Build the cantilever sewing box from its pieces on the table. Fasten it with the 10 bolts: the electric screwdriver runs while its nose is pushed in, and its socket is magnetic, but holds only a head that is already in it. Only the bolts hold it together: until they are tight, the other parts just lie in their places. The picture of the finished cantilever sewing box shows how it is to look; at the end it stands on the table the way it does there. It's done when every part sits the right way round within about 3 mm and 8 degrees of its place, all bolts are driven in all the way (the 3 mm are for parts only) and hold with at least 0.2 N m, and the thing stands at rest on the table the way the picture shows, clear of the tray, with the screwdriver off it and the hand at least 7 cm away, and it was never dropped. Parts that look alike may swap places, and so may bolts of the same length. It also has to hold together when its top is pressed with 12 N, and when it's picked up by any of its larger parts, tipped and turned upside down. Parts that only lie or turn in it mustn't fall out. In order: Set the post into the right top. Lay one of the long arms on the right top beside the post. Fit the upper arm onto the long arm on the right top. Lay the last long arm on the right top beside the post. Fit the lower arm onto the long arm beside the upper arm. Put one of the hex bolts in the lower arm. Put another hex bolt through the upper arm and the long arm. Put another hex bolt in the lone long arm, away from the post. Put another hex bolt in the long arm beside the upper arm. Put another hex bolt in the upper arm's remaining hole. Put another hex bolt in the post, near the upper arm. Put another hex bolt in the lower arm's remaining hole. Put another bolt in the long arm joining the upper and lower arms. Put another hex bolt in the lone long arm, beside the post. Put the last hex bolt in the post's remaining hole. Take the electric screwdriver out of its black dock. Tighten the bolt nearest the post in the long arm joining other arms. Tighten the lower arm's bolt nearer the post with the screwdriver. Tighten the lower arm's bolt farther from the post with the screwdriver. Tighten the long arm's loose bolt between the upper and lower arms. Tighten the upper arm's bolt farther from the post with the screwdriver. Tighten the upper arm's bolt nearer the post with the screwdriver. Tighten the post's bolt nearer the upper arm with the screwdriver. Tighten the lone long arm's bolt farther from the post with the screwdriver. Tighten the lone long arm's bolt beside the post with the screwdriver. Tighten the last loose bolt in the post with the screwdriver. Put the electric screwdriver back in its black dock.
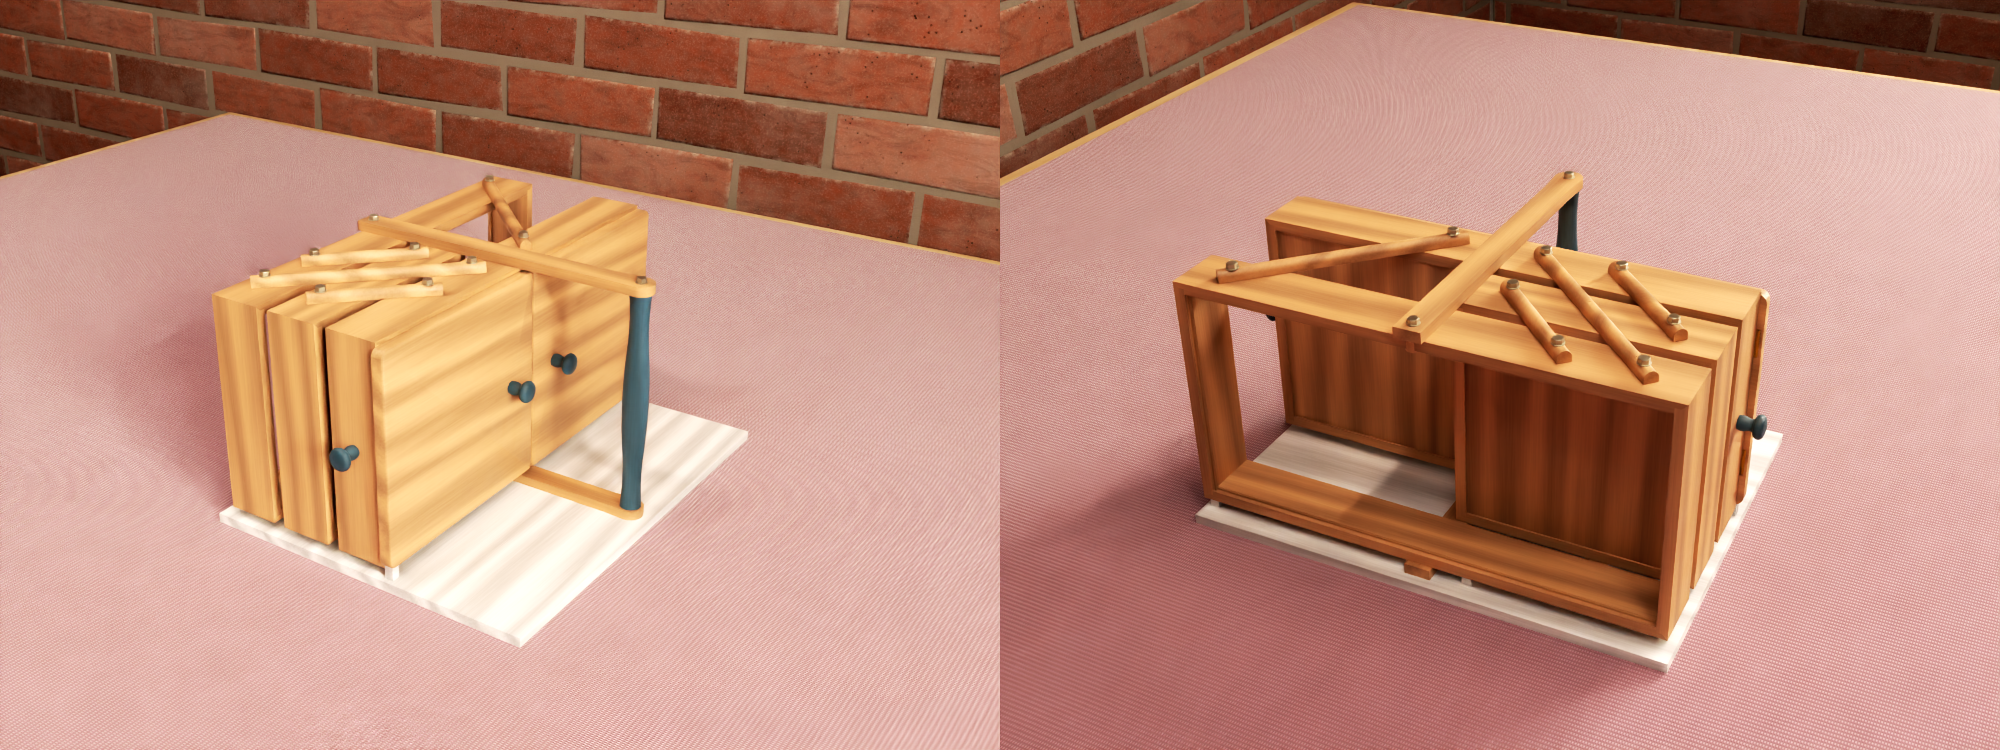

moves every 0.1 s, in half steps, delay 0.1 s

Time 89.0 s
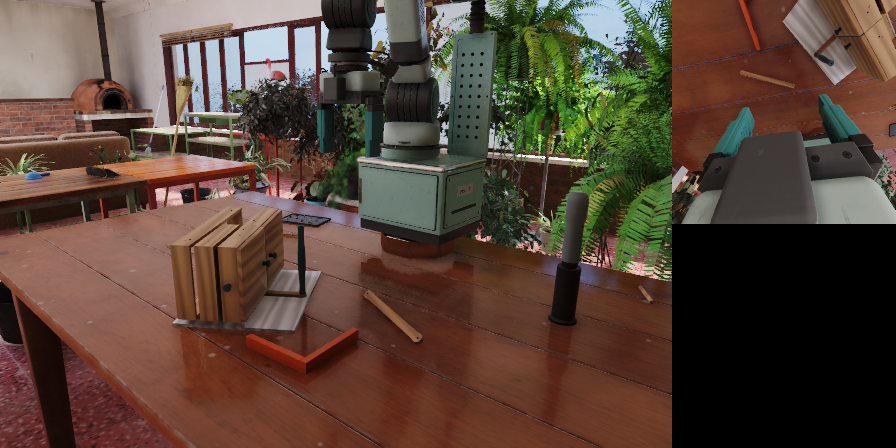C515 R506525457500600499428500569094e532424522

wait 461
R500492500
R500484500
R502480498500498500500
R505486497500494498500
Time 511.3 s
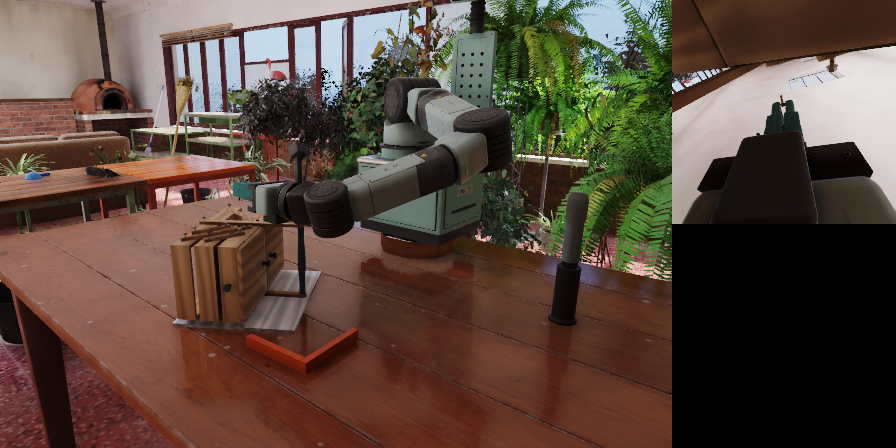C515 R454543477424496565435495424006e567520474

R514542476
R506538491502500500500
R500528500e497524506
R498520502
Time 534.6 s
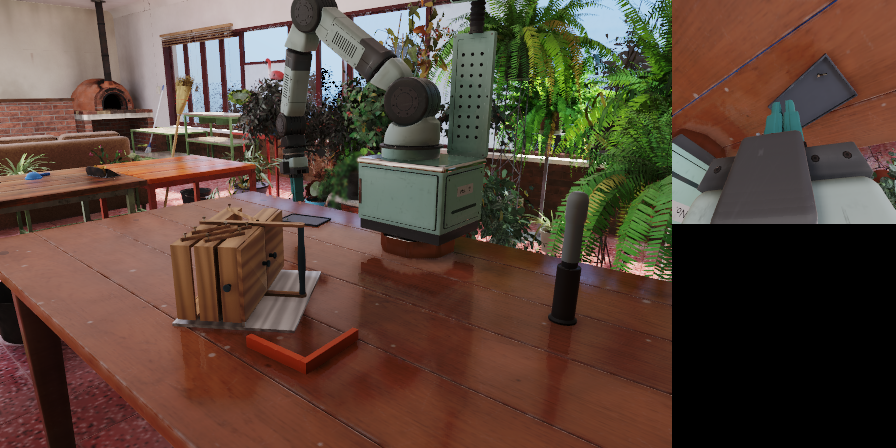C515 R470580614508598484454518587006e487447599

R441460415469474505500
R444464410470474507500
R448466409470476509500
R453468403470476511500
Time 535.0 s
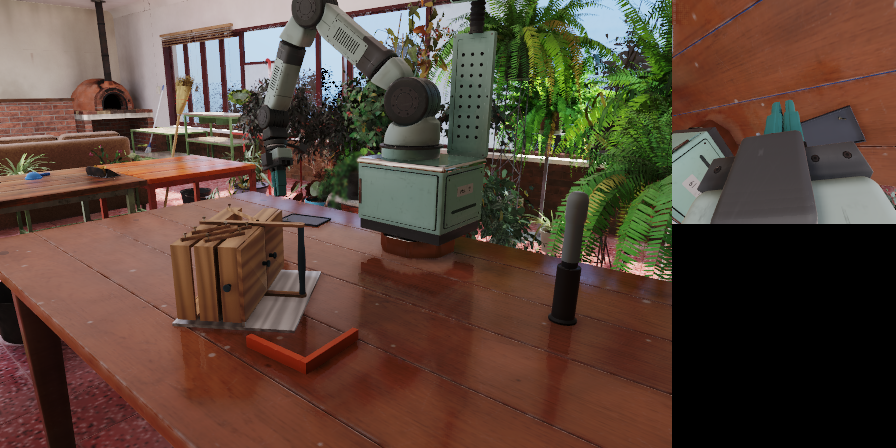C515 R460573598509594468439531573006e487446597

R457468402470476511500
R462470399470476511500
R464468395468476513500
R469468394469478515500
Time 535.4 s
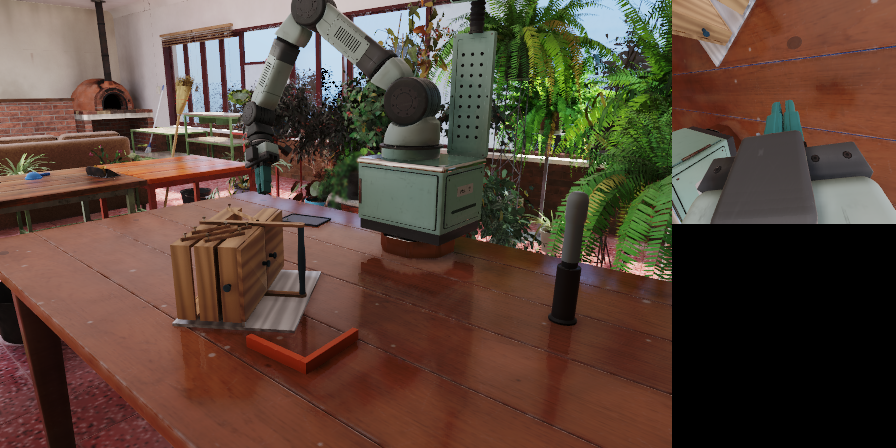C515 R450565575510585448424540551006e487446597

R475468395469480515500
R483470392469480515500
R489472391469482517500
R492472387469482519500
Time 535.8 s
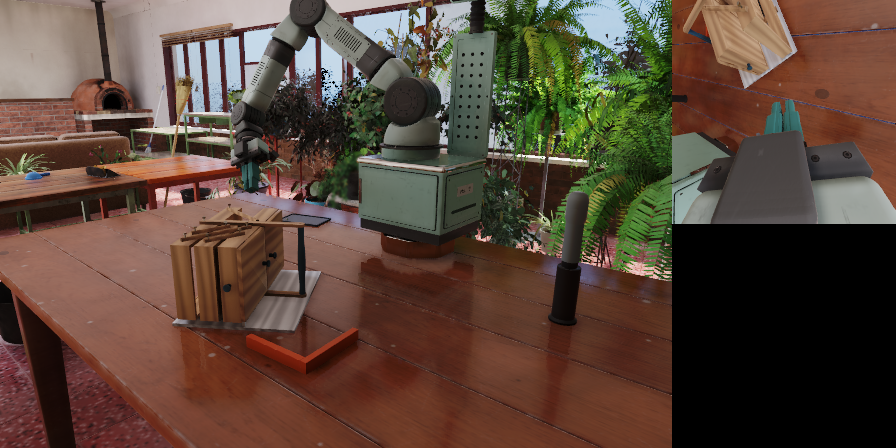C515 R446559553511573433413540530006e485448597

R498472390471484520500
R502472387470484522500
R508472386470486522500
R515474385470486523500
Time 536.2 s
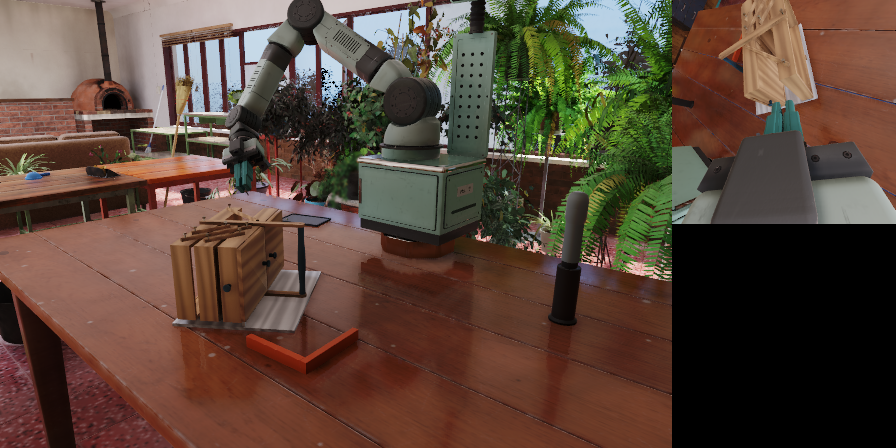C515 R446553530510559420406532511006e483452599

R520476388470488523500e477544515
R528478387468488523500
R532480392470490523500
R535484396472492524500
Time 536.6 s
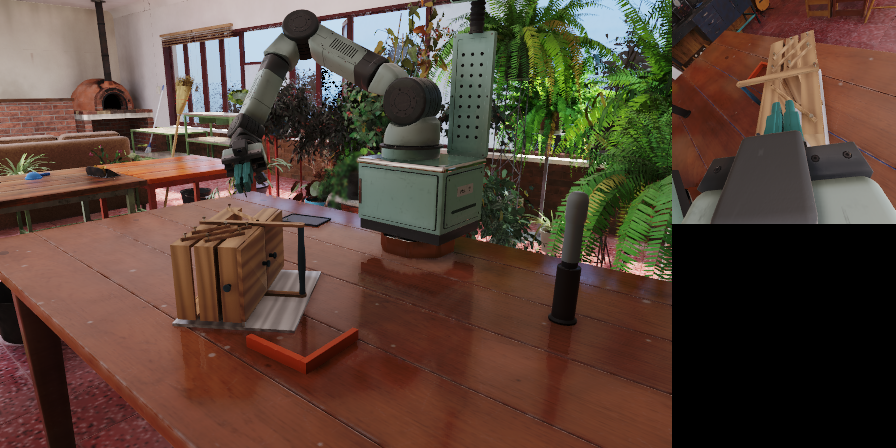C515 R450549509510544411402519498006e478461602

R536490403474494524500
R535500419476494520500
R530512438481496515500
R520526463489498508500
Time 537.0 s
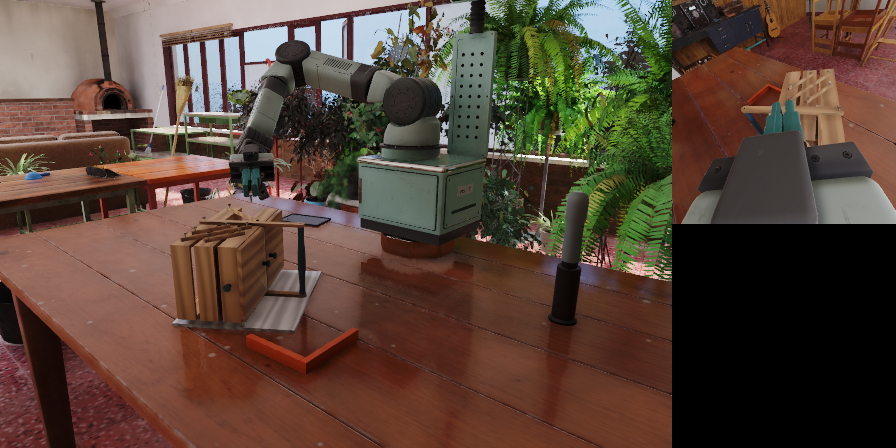C515 R457547490510529405400502491006e472480606

R509532483495500505500e492570511
R503526494
R500520498
hold
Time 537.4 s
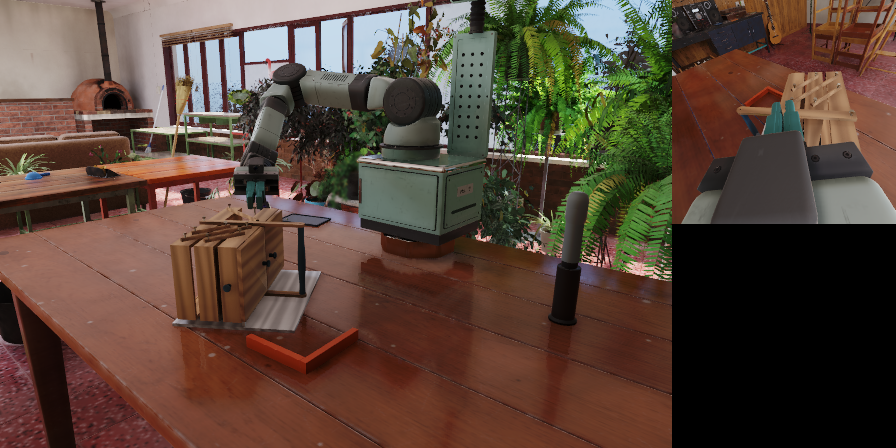C515 R460552484509524403401497490006e470494608

hold
hold
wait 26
R500502500
R500504500
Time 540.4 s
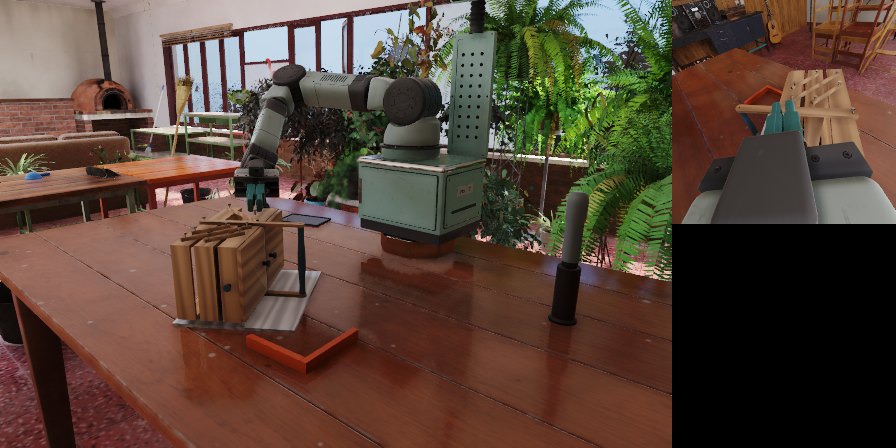C515 R460553484509524403401497490006e470495608

R500506500
R502506500
hold
R500502500
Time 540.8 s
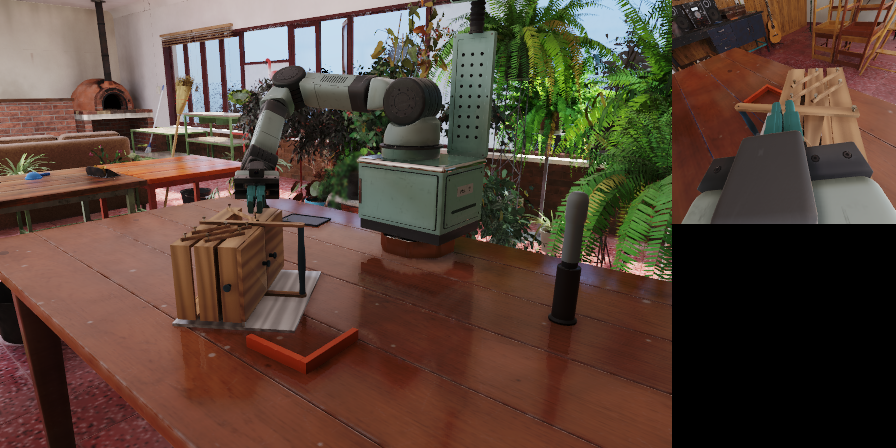C515 R460554484509524403401497490006e470496608

hold
hold
hold
hold
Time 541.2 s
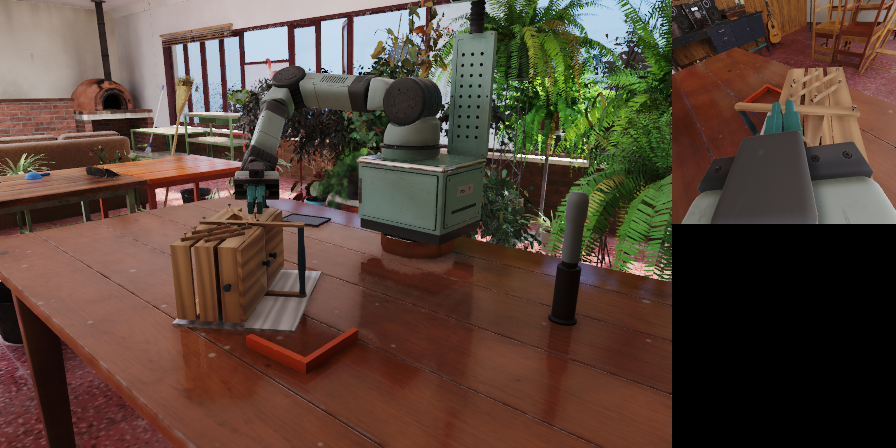C515 R460554484509524403401497490006e470496608

R500502500
R500506500e501514504
R502508500
R500506500500500500514e503516507
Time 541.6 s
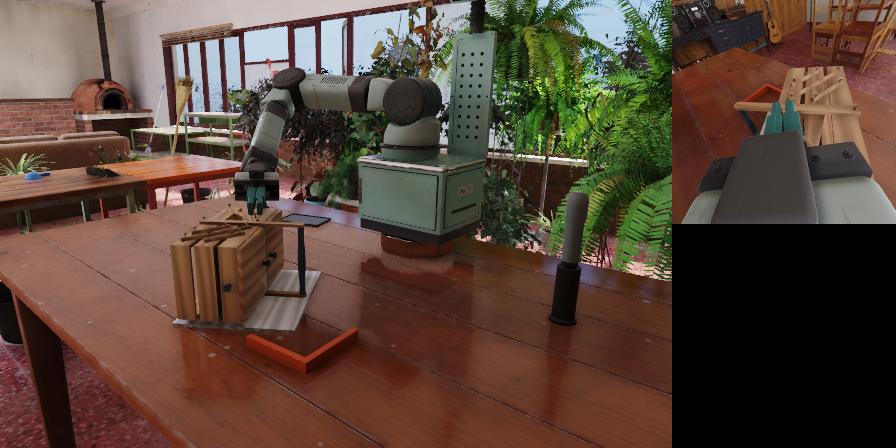C515 R460555484509524403401497490006e470497608

R500502502500500500506
hold
hold
hold
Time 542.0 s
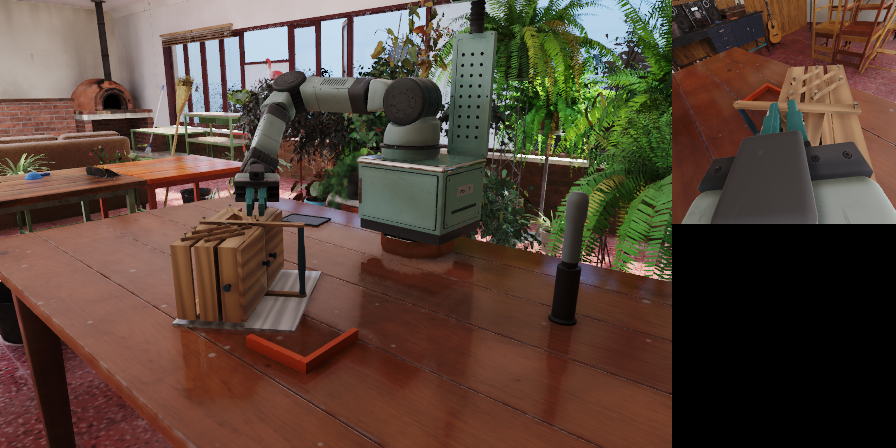C515 R460556485509524403401497490012e470499609

hold
hold
hold
hold
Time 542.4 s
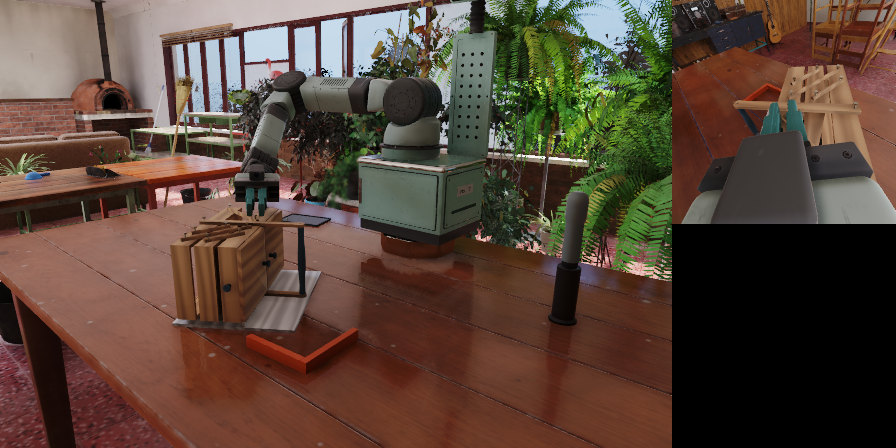C515 R460556485509524403401497490012e470499609

hold
hold
hold
hold
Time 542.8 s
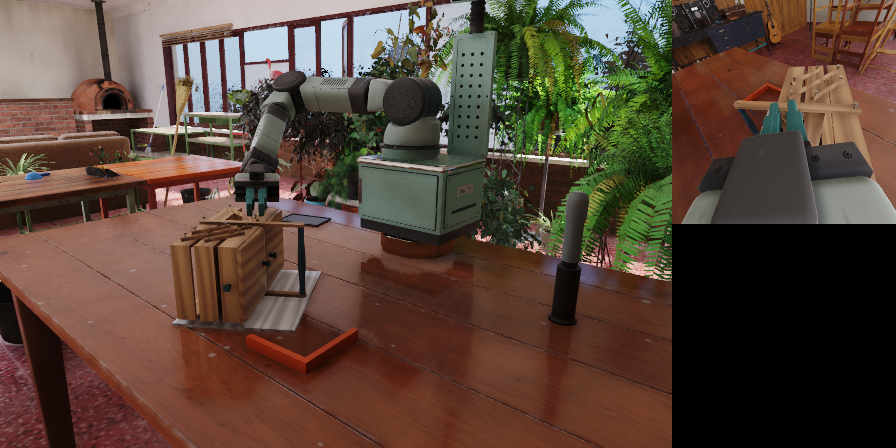C515 R460556485509524403401497490012e470499609

hold
hold
hold
hold
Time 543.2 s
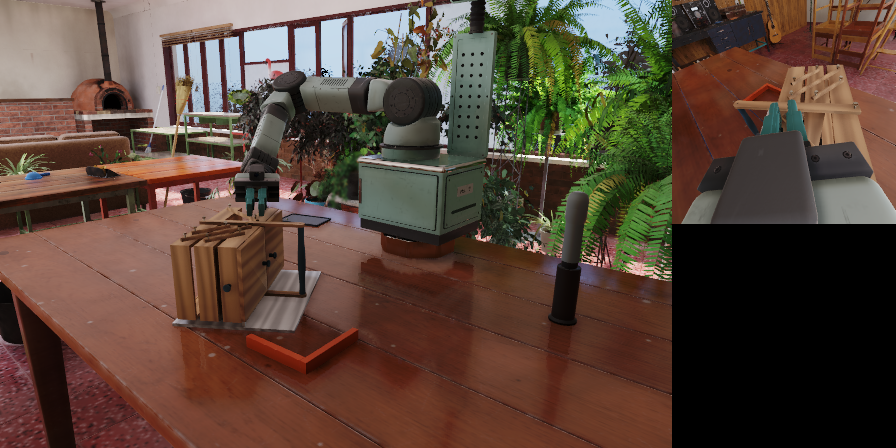C515 R460556485509524403401497490012e470499609

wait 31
R500492502
R499482504
R498472510501500496500
R495466515503500492500
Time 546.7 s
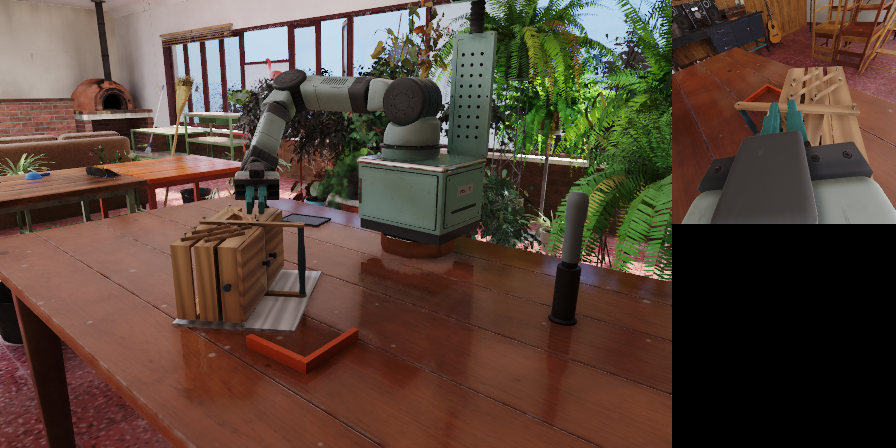C515 R460554485509524403401497490012e471498610

R489474529508502485500
R485484542512504478500
R483496556515506470500
R482502562518508466500
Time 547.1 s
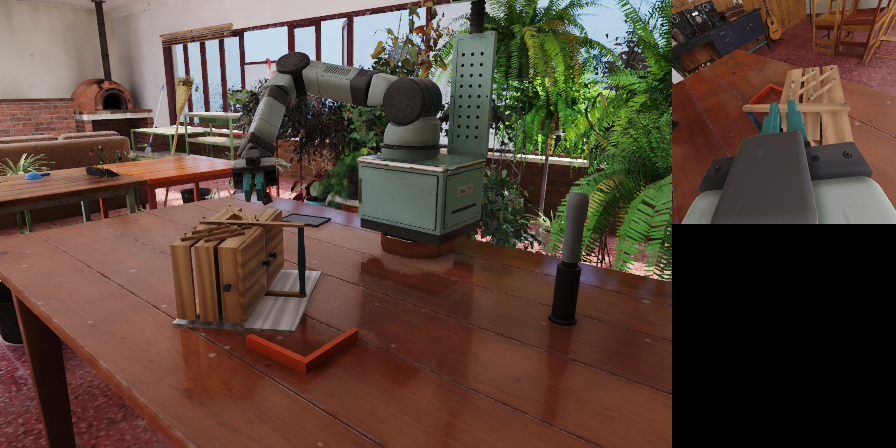C515 R458549491510528405401507491012e473485610

R481506566518508464500
R484508564518508466500
R483512566520510467500
R483514566519510469500
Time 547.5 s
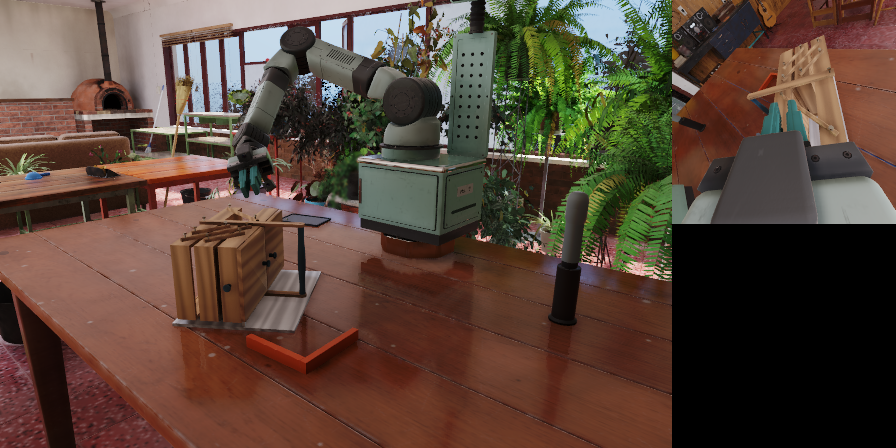C515 R454550504512537408405532500012e476469606

R485514566517510468500
R487514567520512467500
R489514565520514467500
R489514565519514469500
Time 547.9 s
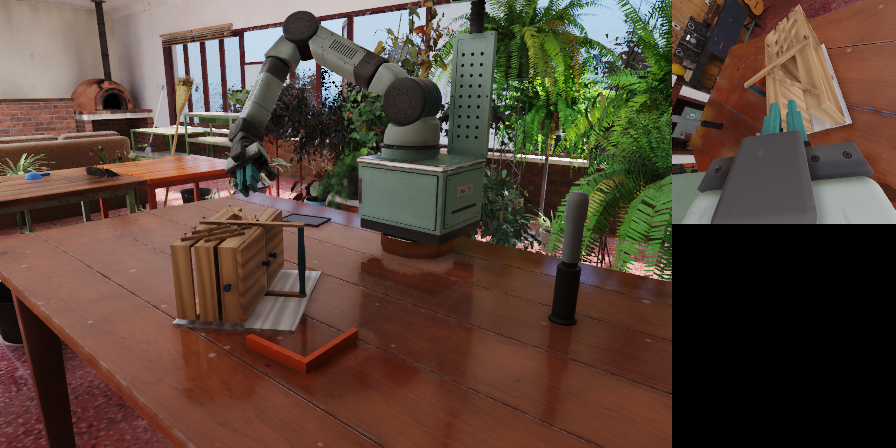C515 R451552518515546412415552513012e479461603

R491516567519514469500
R493516568521514469500
R495518566521516471500
R495518568521518471500
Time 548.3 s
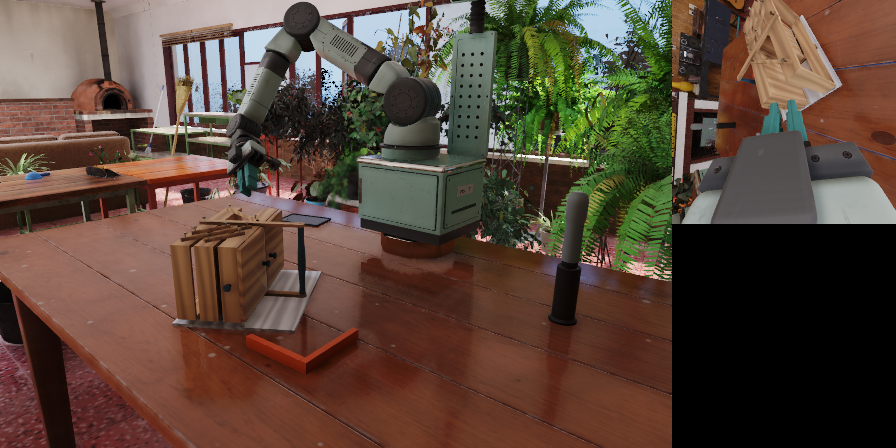C515 R449555531517554418431566529012e480456599

R497520566521518471500
R497520566521518473500
R497520566521518473500
R499520567523520473500
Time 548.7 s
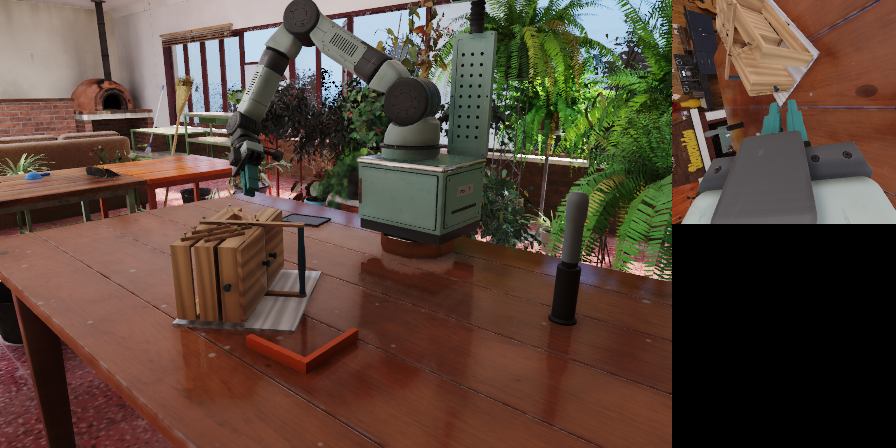C515 R448559545518562424450572547012e481454597

R501520567523520473500
R503520567520520475500
R505520568520522475500
R507520568522524475500
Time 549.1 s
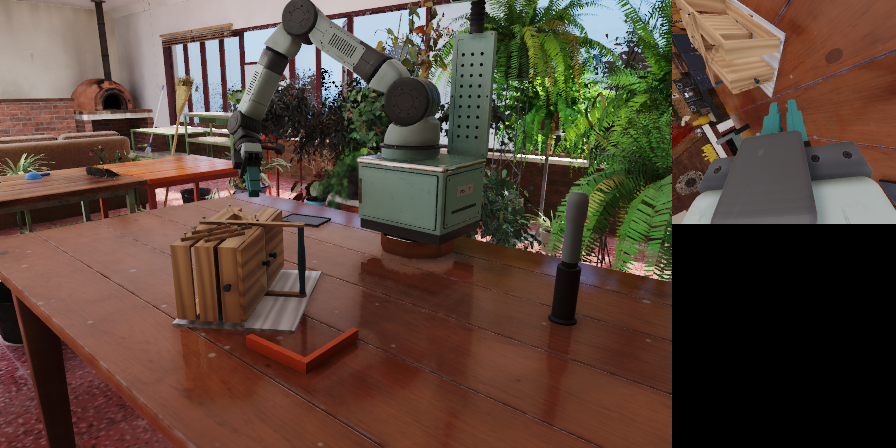C515 R448562557520569430469572562012e480454596

R507520568524522478500
R507520568522522477500
R510522566522524477500
R511522569524526478500
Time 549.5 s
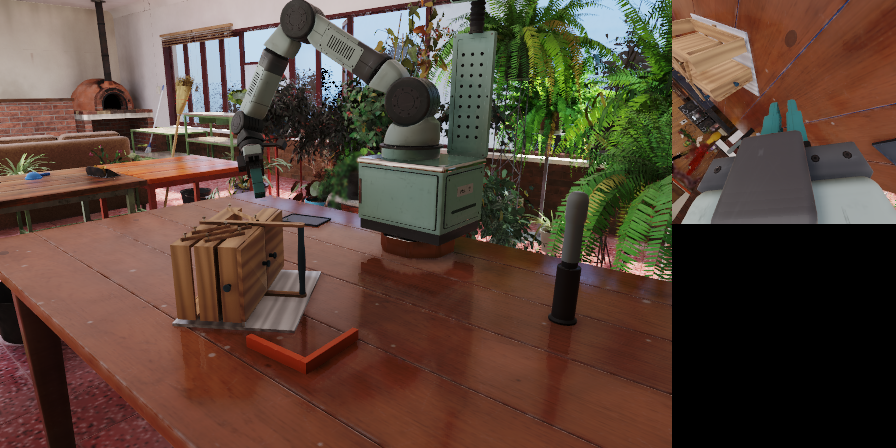C515 R449567573522576439494563577012e479454595

R511520567524524480500
R513522569523526481500
R516524565523526481500
R518522566523528481500
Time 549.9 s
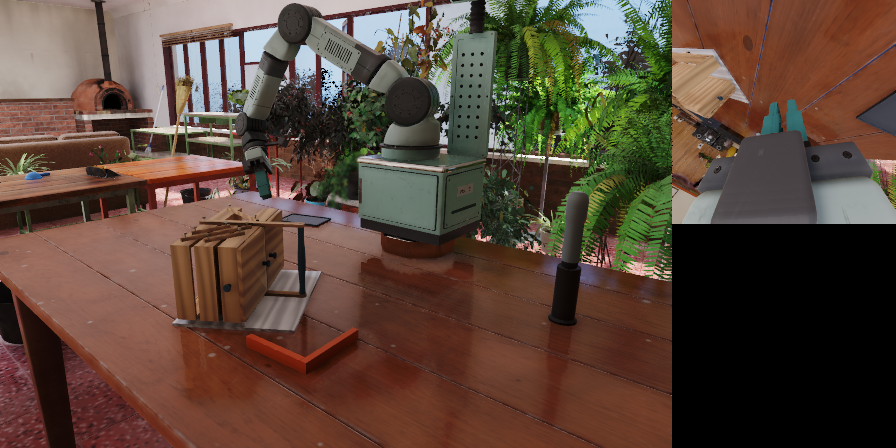C515 R451571587523582448518549585012e478456594

R518522564523528483500
R518524564523528483500
R520526566523528485500
R518526564523528485500
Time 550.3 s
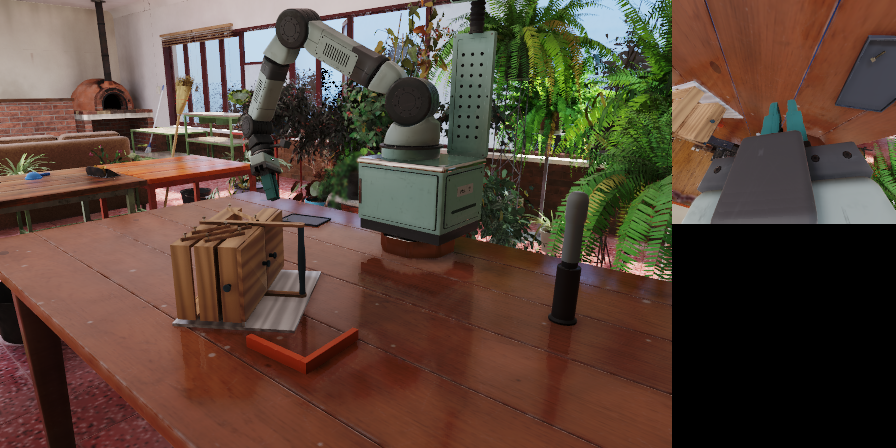C515 R455575599523587456538534586012e476458595

R522528566525528486500
R522530562524528488500
R523534560522528489500
R523540556522528489500
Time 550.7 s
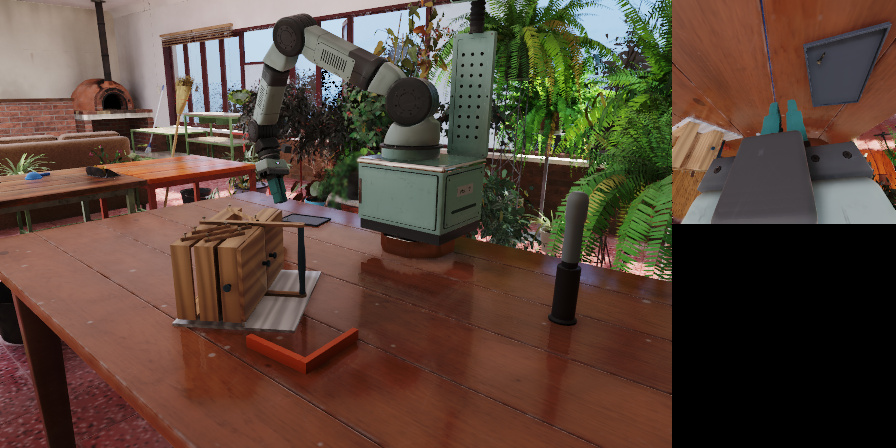C515 R459582613525591467559513580012e474462595

R518544541517520493500
R512548526511512496500
R508542515
R501530506502502500500
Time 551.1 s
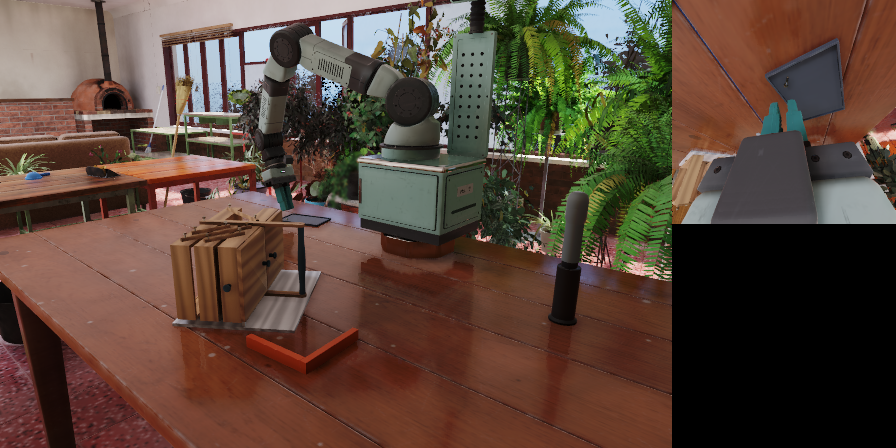C515 R463590623525593474571501570012e472469597

R500516500
hold
hold
hold
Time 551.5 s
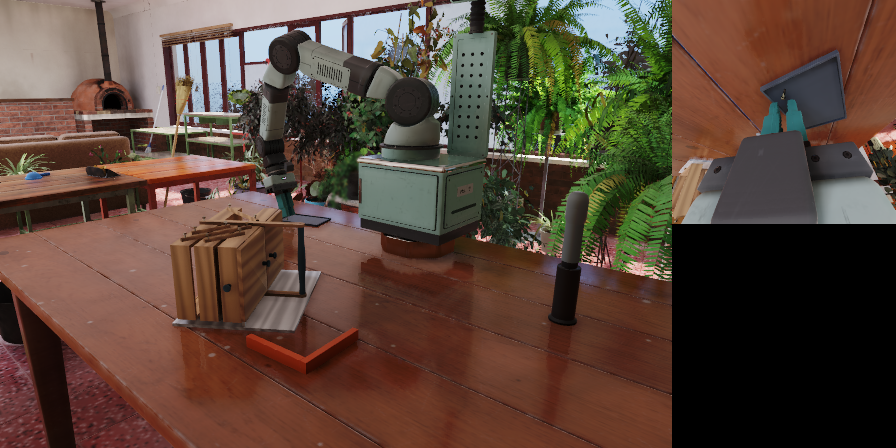C515 R463595623525593474572500570012e471472598

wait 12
R500502502500502500500
R502502502
R504504503500504500500
R504502503500504500500
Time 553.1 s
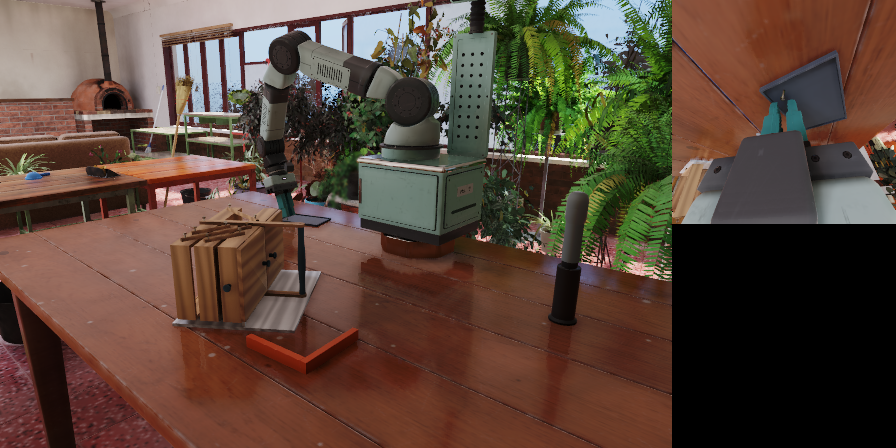C515 R463595624525593474572500569012e471473599

R504504503
R502506500
R500508500
R500508500
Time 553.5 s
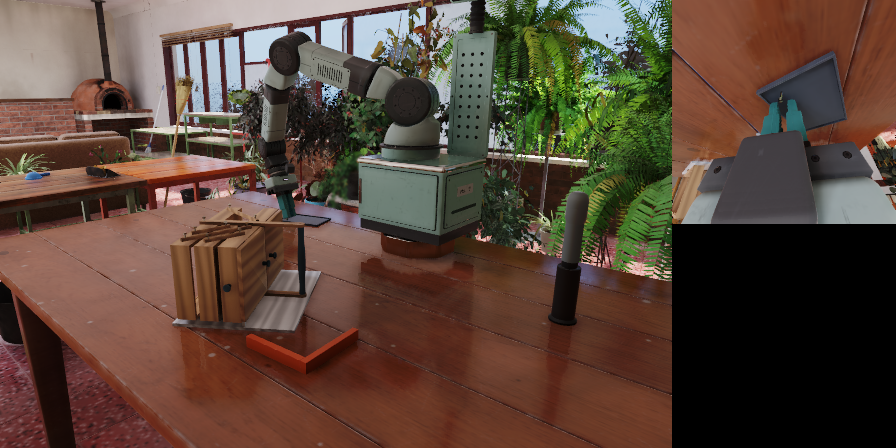C515 R464596624524593474573500568012e471473600

R500506500
R500504500
hold
hold
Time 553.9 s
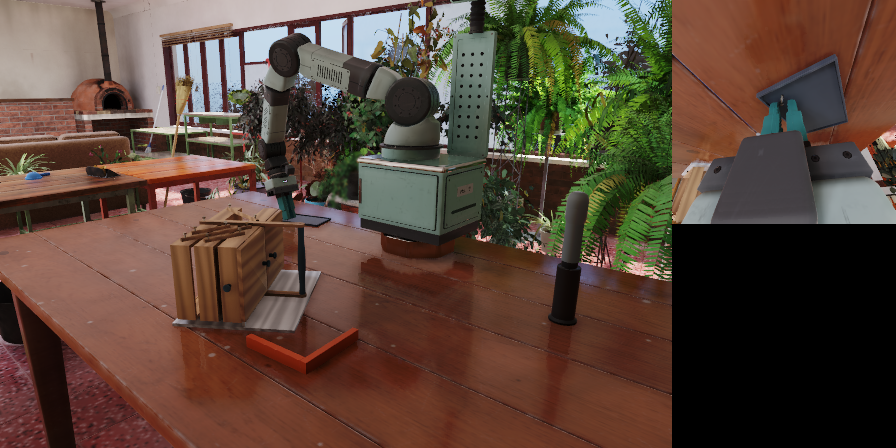C515 R464597624524593474573500568012e471474600

R500500500500500500488
hold
hold
hold
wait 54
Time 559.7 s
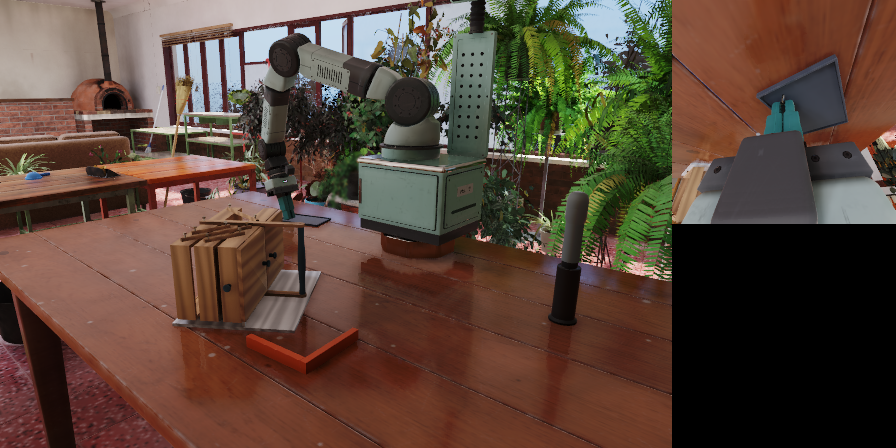C515 R464597624524593474573500568006e471474600

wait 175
R500498500
R500488500
R499474496
R492456487496502499500
